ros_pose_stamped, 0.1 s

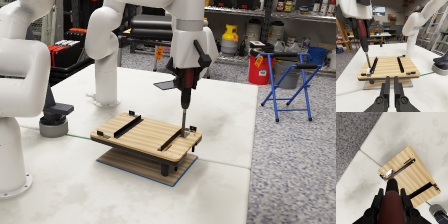R 488 -48 280, 3 -2 -100, -77 -64 -1, 34. L 419 172 203, -26 -95 -18, -97 26 0, 8. Camera 670 -1010 610, -22 89 -40, 96 26 5
right_pose: {position: {x: 0.4880, y: -0.0477, z: 0.2801}, orientation: {x: 0.906, y: -0.424, z: 0.019, w: 0.004}}
right_gripper: {position: 0.0335}
left_pose: {position: {x: 0.4195, y: 0.1717, z: 0.2025}, orientation: {x: 0.468, y: -0.610, z: 0.389, w: 0.507}}
left_gripper: {position: 0.0080}

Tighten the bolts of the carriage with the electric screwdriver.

right_pose: {position: {x: 0.4883, y: -0.0479, z: 0.2803}, orientation: {x: 0.906, y: -0.424, z: 0.018, w: 0.004}}
right_gripper: {position: 0.0000}
left_pose: {position: {x: 0.4197, y: 0.1717, z: 0.2026}, orientation: {x: 0.469, y: -0.610, z: 0.388, w: 0.507}}
left_gripper: {position: 0.0090}
